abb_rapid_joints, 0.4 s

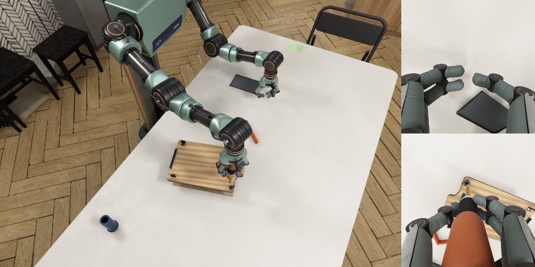R joints 71 16 37 5 -108 122, 675 -406 224, 0 -2 -100, -72 -69 1, 18, tips 0 -20 145, 12 15 146, -12 16 146. L joints 36 -13 68 -11 -105 47, 594 136 41, 0 0 -100, -75 -67 0, 11, tips 0 15 130, 12 -13 131, -12 -13 131. Torso joints 671. Base. Camera 838 -795 1088, -33 45 -83, 85 52 -5
T_ROB_R: MoveAbsJ [71.2,16.1,36.7,4.5,-108.1,122.2], vmax, fine, tool0;
T_ROB_R: g_MoveTo 18.4;
T_ROB_R: Set_thumb [0.0,-20.2,144.9];
T_ROB_R: Set_index [11.5,15.1,146.0];
T_ROB_R: Set_middle [-11.5,15.6,145.8];
T_ROB_L: MoveAbsJ [36.2,-12.6,68.1,-10.5,-104.6,46.6], vmax, fine, tool0;
T_ROB_L: g_MoveTo 10.7;
T_ROB_L: Set_thumb [0.0,14.6,129.6];
T_ROB_L: Set_index [11.5,-13.2,130.6];
T_ROB_L: Set_middle [-11.5,-13.2,130.9];
Set_torso [671.2];
Set_base [0.0,0.0,0.0];

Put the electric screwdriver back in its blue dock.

T_ROB_R: MoveAbsJ [71.6,16.0,36.1,4.4,-108.2,165.8], vmax, fine, tool0;
T_ROB_R: g_MoveTo 3.4;
T_ROB_R: Set_thumb [0.0,10.8,127.9];
T_ROB_R: Set_index [11.5,-9.9,134.0];
T_ROB_R: Set_middle [-11.5,-10.5,132.8];
T_ROB_L: MoveAbsJ [36.2,-12.6,68.2,-10.5,-104.6,46.6], vmax, fine, tool0;
T_ROB_L: g_MoveTo 10.4;
T_ROB_L: Set_thumb [0.0,13.9,129.7];
T_ROB_L: Set_index [11.5,-13.3,130.6];
T_ROB_L: Set_middle [-11.5,-12.5,130.9];
Set_base [0.0,-0.1,0.0];
